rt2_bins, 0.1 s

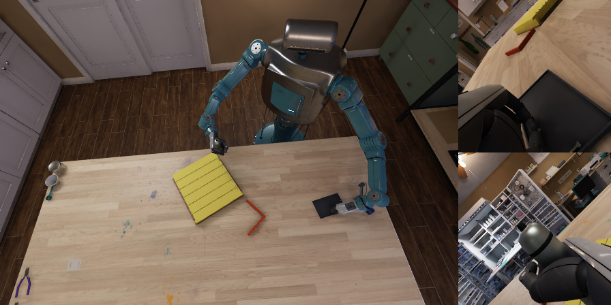R 620 -32 243, -21 98 -5, 98 20 -5, 0, tips 35 64 103, 20 38 68, 6 37 67. L 469 545 -3, 5 -3 -100, -80 60 -6, 0, tips 18 -40 105, 19 -53 106, 7 -45 63. Base. Camera 955 301 1157, -32 -32 -89, -62 78 -6

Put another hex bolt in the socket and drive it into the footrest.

0 128 128 128 128 128 128 255 128 128 128 128 128 128 128 128 128 128 128 128 128 128 128 255 128 128 128 128 128 128 128 128 128 128 128 128
